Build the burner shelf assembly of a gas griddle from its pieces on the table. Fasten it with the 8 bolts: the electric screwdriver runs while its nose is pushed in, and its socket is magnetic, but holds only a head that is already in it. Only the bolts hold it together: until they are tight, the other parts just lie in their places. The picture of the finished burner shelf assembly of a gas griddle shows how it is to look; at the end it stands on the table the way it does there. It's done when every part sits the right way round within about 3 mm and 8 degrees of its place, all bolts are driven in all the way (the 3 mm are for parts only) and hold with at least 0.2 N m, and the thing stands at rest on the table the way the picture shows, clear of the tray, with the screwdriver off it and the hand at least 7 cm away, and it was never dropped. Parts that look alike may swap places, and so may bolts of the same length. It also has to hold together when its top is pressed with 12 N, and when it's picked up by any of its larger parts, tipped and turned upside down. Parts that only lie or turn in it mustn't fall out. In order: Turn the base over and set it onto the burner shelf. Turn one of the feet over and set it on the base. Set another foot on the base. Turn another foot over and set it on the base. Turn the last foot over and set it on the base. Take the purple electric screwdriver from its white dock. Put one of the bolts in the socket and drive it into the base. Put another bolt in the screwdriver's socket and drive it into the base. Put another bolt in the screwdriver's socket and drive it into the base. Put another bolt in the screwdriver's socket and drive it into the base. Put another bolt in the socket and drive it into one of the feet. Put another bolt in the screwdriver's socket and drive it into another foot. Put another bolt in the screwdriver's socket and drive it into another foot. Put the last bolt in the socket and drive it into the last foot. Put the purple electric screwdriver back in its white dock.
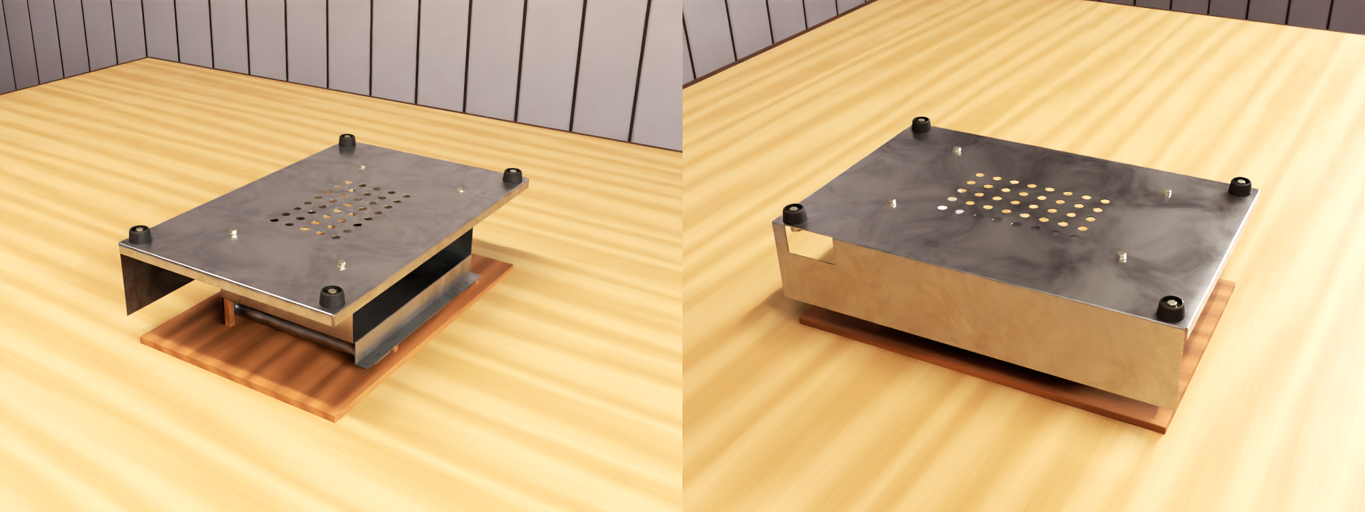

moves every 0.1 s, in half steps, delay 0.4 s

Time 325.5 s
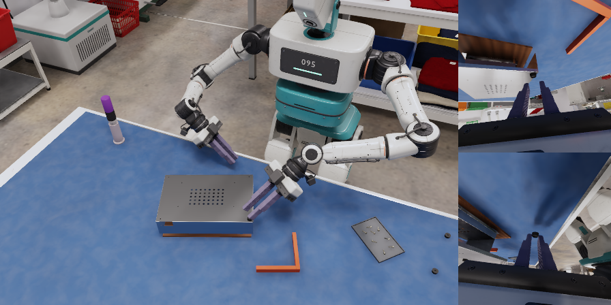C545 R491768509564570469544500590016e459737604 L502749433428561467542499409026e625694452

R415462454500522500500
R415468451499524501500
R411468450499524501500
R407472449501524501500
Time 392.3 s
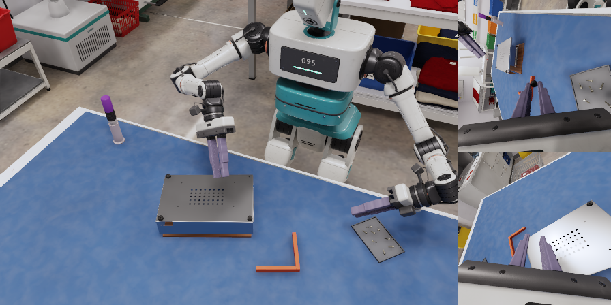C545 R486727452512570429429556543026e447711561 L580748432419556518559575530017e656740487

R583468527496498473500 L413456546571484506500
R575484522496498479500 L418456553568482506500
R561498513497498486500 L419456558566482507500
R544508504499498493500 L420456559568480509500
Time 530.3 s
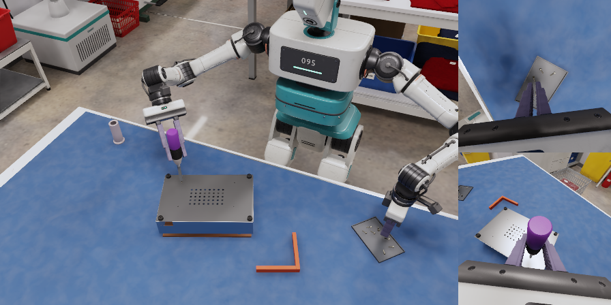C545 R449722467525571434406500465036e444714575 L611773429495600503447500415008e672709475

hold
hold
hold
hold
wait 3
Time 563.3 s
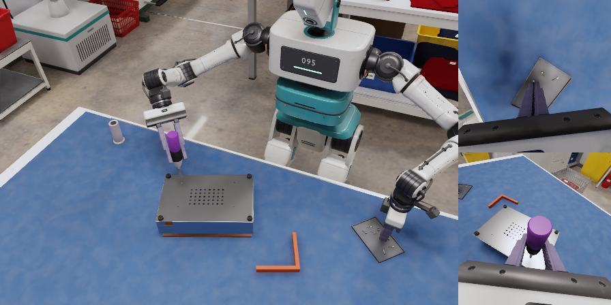C545 R449726468525570434406500465036e445716577 L611779428495600502454500411002e671711476

hold
R499508499503500500500
hold
R500508500
hold
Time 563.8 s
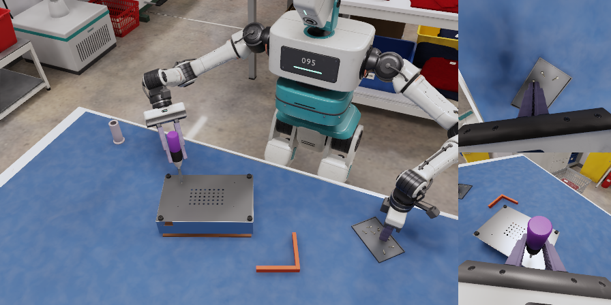C545 R449726468525571434406500465036e445716577 L611779428495600502454499411002e671711476

R503508500
hold
hold
hold
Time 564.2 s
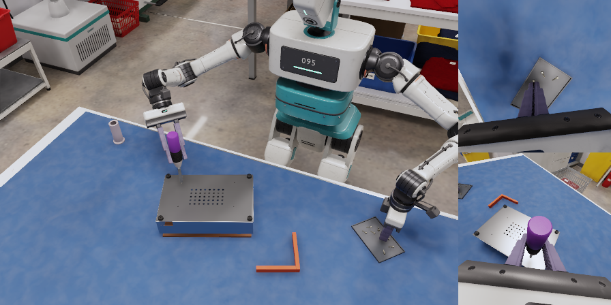C545 R449726468525571434406500465036e445716577 L611779428495600502454499411002e671711476

hold
hold
hold
hold
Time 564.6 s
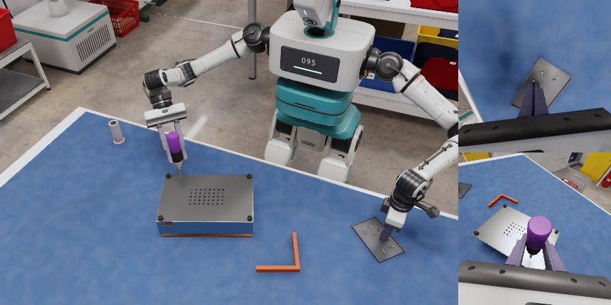C545 R449726468524571434406500465036e445716577 L611779428495600502454499411002e671711476

hold
hold
hold
hold
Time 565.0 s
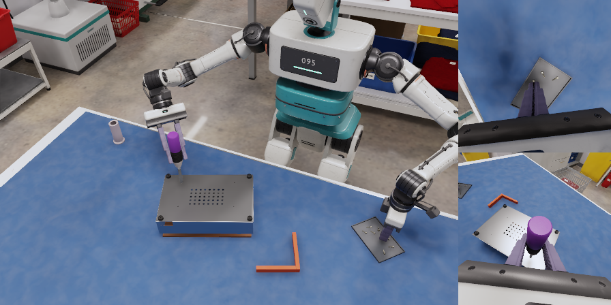C545 R449726468524571434406500465036e445716577 L611779428495600502454499411002e671711476

hold
hold
hold
hold
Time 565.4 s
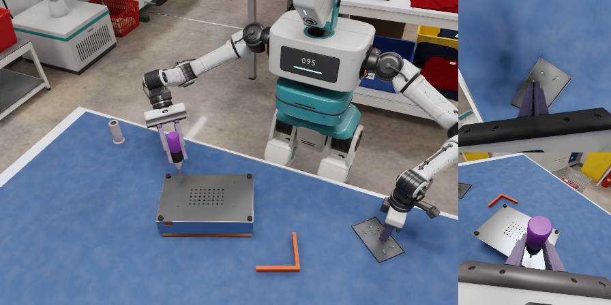C545 R449726468524571434406500465036e445716577 L611779428495600502454499411002e671711476

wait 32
R501508501 L500496500
R501510501 L499484501
R500510500 L489468503497504500500
R500510500 L475456506492512500500
L452454508483522500500
R501510501 L426456511475532503500
L411460512469538503500
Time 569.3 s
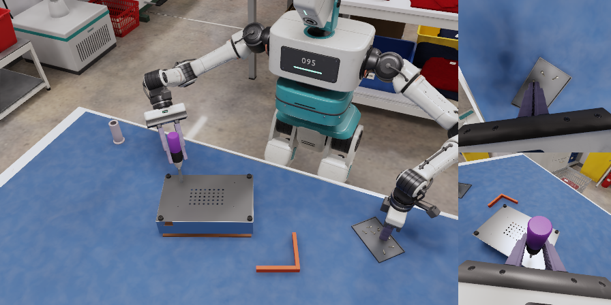C545 R449727468524571434406500465036e445716577 L611778429495600502454500411002e671710476

L405464512467540501500
L404466514467542501500
R500510500 L401466514467542504500
L400468515467542504500
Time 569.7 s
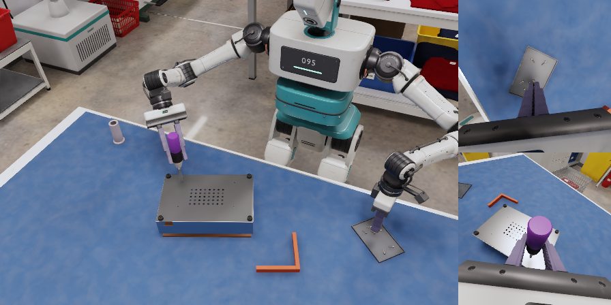C545 R449727468525571434406500465036e445716577 L601768430494599490440488421002e670710474

R500510500 L400474515466542503500
L398476516466542503500
R500510500 L395478522467542504500
L394478523467542504500
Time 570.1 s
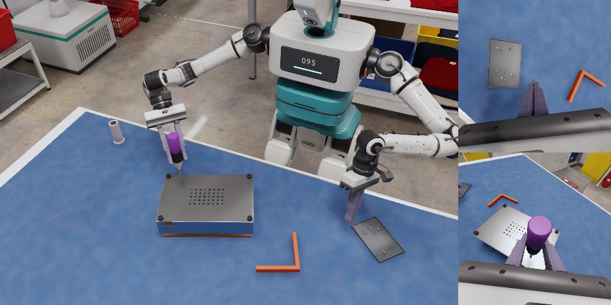C545 R449727468525571434406500465036e445716577 L579760433486594468419470449002e660714469

R500510500 L395478522466542503500
L394478521467542504500
R499510501 L392484519469542503500
L394486521467542504500
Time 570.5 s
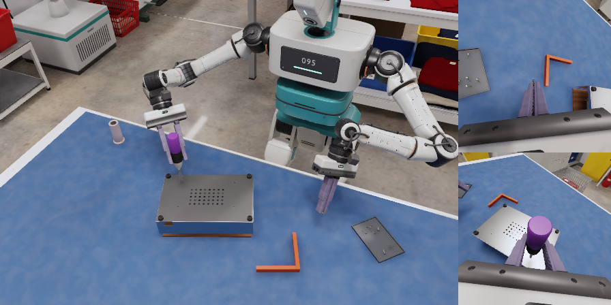C545 R449727468525571434406500465036e445716577 L557754437471583452409460486002e648719465

L397486523467542504500
R500510500 L398488522467540504500
L397492521466540503500
L398496522466542503500
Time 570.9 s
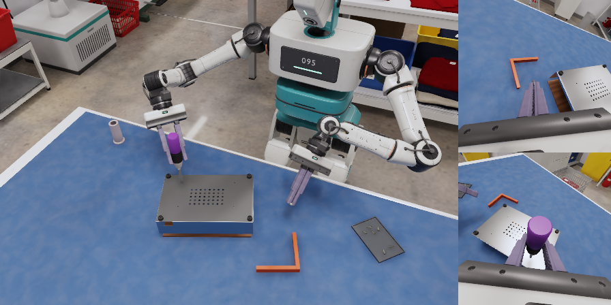C545 R449727468525571434406500465036e445716577 L533749442454569445412461525002e635722463

L399498526469542503500
L399502529469542503500
L398506531469542503500
L408514526472538503500
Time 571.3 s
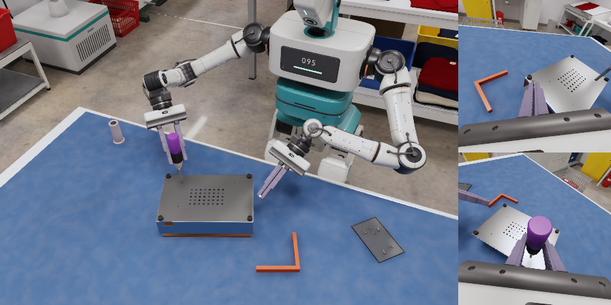C545 R449727468525571434406500465036e445716577 L510746447435553446426471560002e624723462

L426520519477532503500
L452526514484522501500
L477532506493510501500
L494530500
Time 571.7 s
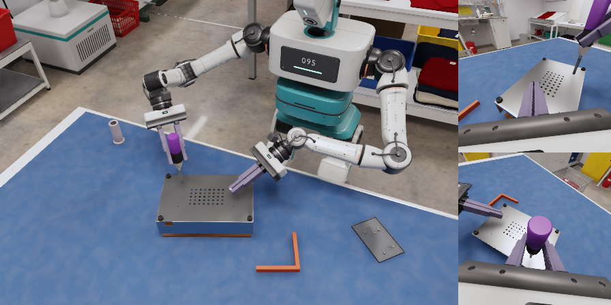C545 R449728468525571434407500464036e445716577 L487746454419540458450489586002e614722462

L501520499500500500500
L501512499
L500510497
hold
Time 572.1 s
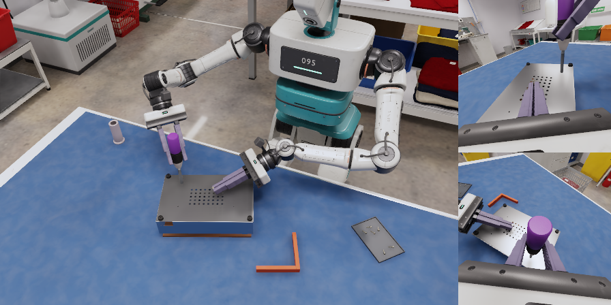C545 R449728468525571434406500465036e445716577 L476752458412534467465500594002e608723463

hold
hold
hold
hold
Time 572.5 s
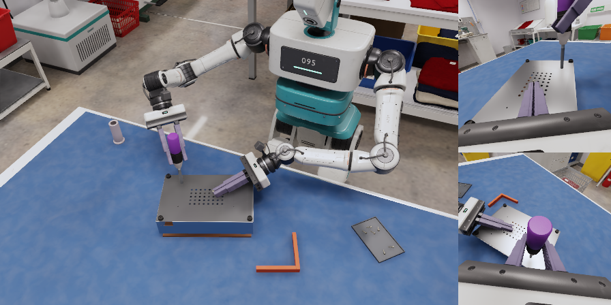C545 R449727468525571434406500465036e445716577 L476755457412534467465500594002e608725464

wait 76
R499506501
R499500501
R499492501
R500488500
R500476500
R500460500
R504458499 L501500499
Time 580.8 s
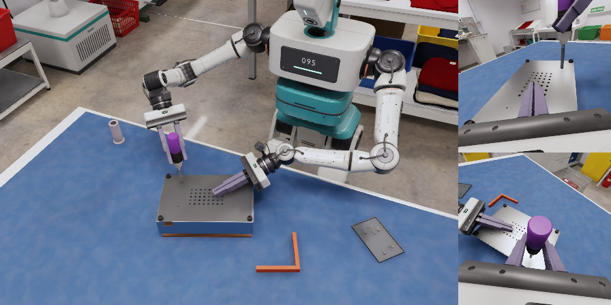C545 R449727468525571434406500465036e445716577 L476755457412534467465500594002e608725464

R511466494 L504490499
R528472489 L516476496500500503500
R555476482 L538464493501500510500
R577480475 L564464488501502516500
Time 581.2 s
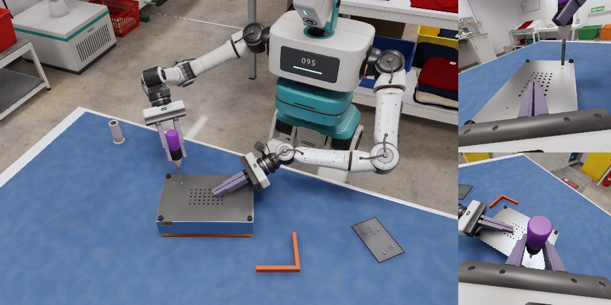C545 R449723468525572435406500465036e444714575 L476755457412534467465500594002e608725464

R586486468 L584472482500504520500
R588488467 L592480476498506521500
R589492468 L593490472497510520500
R589494468 L594500469496514516500
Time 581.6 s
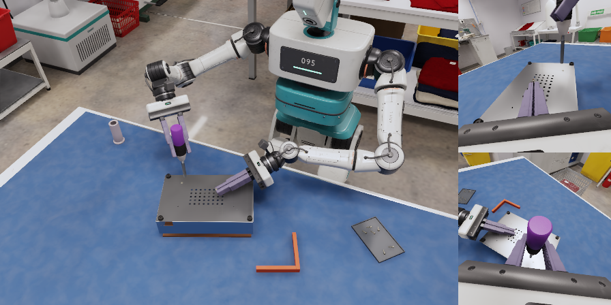C545 R455717466525572435406500465036e444712571 L480750456411532467465499594002e613724463

R589492468 L591506469496514513500
R589492468 L589510471494514508500
R589496468 L589520474493516504500
R589496468 L588526475496514499500
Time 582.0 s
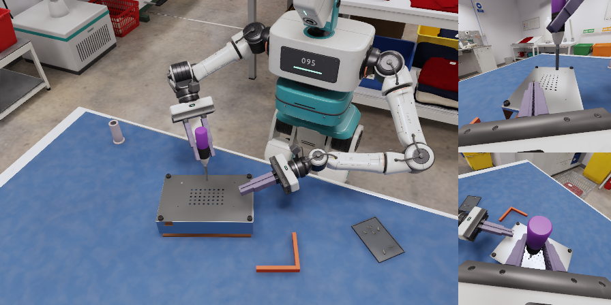C545 R475715459524572435406500465036e448713561 L500746451406518471470495595002e638727466

R588492469 L588526478497512494500
R586490471 L582520481497512491500
R585490472 L568514483499508490500
R586492471 L545510489499506490500
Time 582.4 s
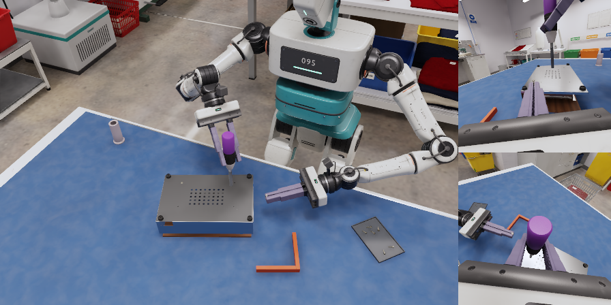C545 R495714451524572435406500465036e454713549 L520748445402512482482497598002e657728476

R592492471 L521504496
R595490471
R591492469 L500500500
R578498474
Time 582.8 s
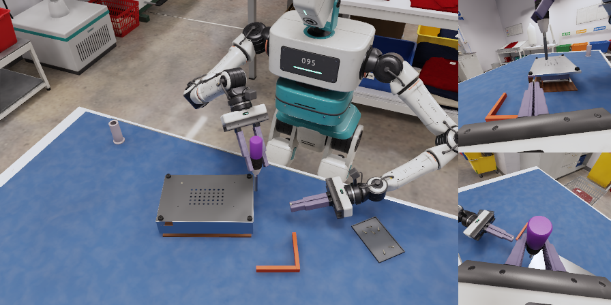C545 R514712444524572435406500465036e463711536 L538753441402518490489500599002e669723481

R557508481
R534514489
R514516494
R501512499500498500500
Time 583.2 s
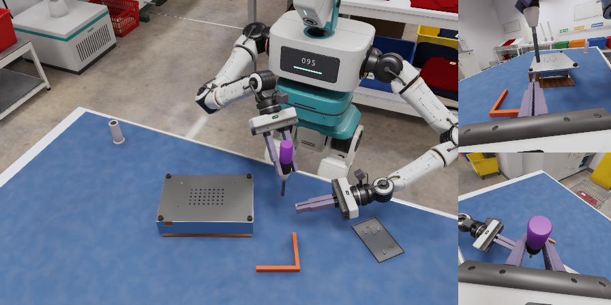C545 R535711438524572435406500465036e475707525 L541754440402520491491500600002e670721481

R499508501
R499504501
R500502500
hold
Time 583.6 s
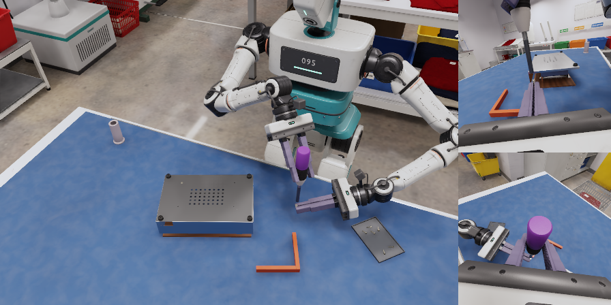C545 R543714434524572434406500465036e481708521 L541754440402520491491500600002e670721481

hold
hold
hold
hold
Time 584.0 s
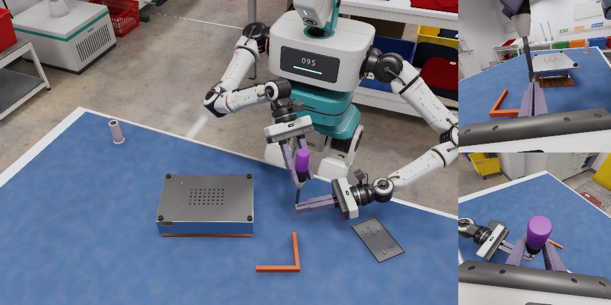C545 R543716434525572435407500464036e481709522 L541754440402520491491500600002e670721481

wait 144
R500506503
R499514504
R497518503 L500498500
R497516503
R500512503
R499510501
R500510500
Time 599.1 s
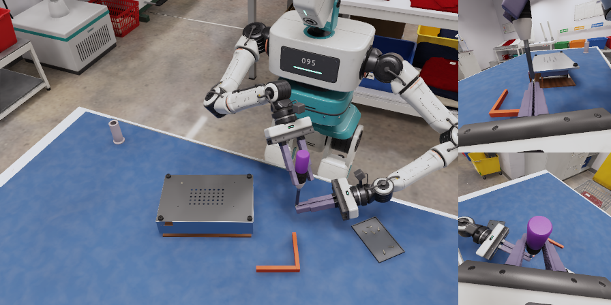C545 R543718435525572435407500464036e480710522 L541754440402520491491500600002e670721481

hold
R500508500
hold
R500510500
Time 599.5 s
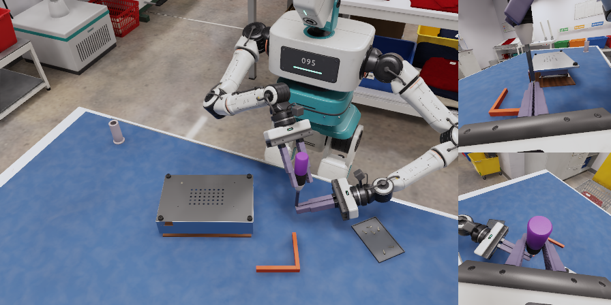C545 R543720435525571435407500464036e480712523 L541755440403521491491500600002e670720480

hold
R501510501
R500510500
R500508500
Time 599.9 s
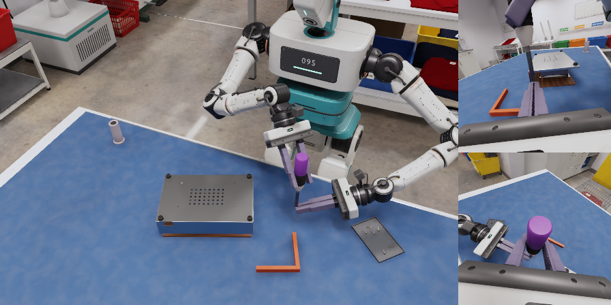C545 R543720435525571435407500464036e480712523 L541754440403521491491500600001e670720480

hold
R500508500
hold
R500502500
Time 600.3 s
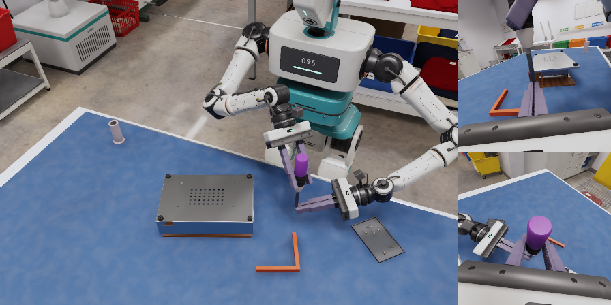C545 R543721435525571435407500464036e480712524 L541754440403521491491500600002e670720480

R499500501
R500500500
R501496501
R501496501
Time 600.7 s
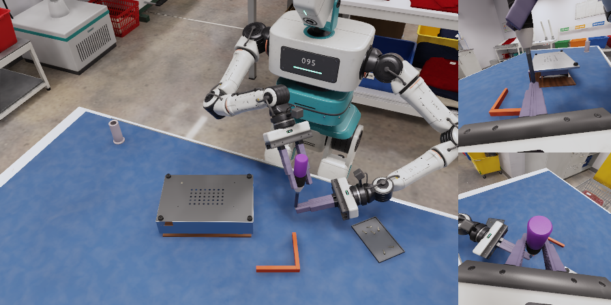C545 R543721435525572435407500464036e480712524 L541754440403521490490500600000e670720480

hold
hold
hold
hold
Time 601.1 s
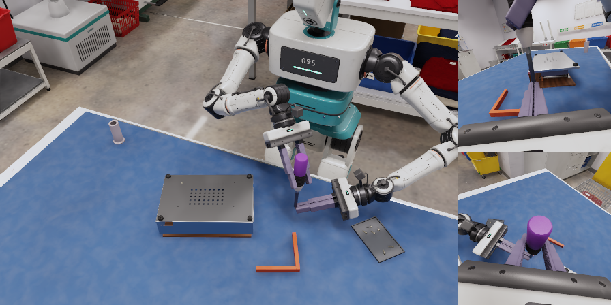C545 R542720435525572435407499464036e480712523 L541754440403520491491500600001e670720480

hold
hold
hold
hold
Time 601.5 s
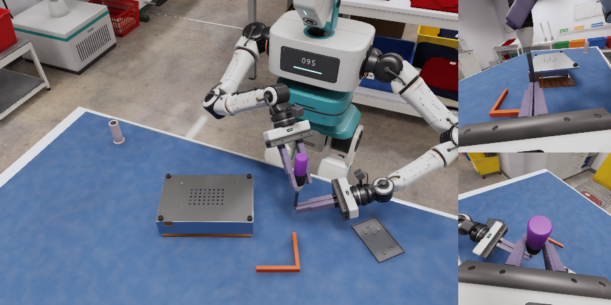C545 R542720435525572435407500464036e480712523 L541754440402520491491500600001e670720481

hold
hold
hold
hold
